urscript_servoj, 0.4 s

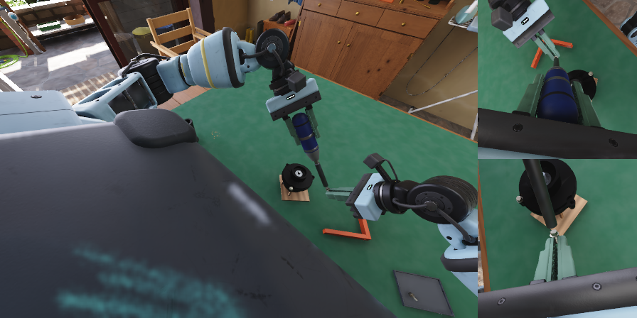R joints 89 29 -77 100 -98 62 -26, 480 2 117, 0 57 -82, 100 0 -1, 4. L joints 92 51 -61 107 -70 72 -91, 478 137 253, -5 -70 -71, -65 57 -51, 37. Torso joints 429. Head 45 55. Camera 153 51 568, 41 41 -82, 71 -71 0
servoj([1.5469, 0.5104, -1.3405, 1.7449, -1.7030, 1.0832, -0.4477]) # right
rq_move(247) # right
servoj([1.6003, 0.8888, -1.0583, 1.8603, -1.2246, 1.2569, -1.5886]) # left
rq_move(170) # left
set_torso([0.429])
set_head([0.7841, 0.9590])

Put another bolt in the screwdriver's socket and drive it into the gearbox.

servoj([1.5584, 0.4958, -1.3364, 1.7384, -1.6999, 1.0927, -0.4374]) # right
rq_move(255) # right
servoj([1.5999, 0.8902, -1.0565, 1.8609, -1.2217, 1.2562, -1.5898]) # left
rq_move(193) # left
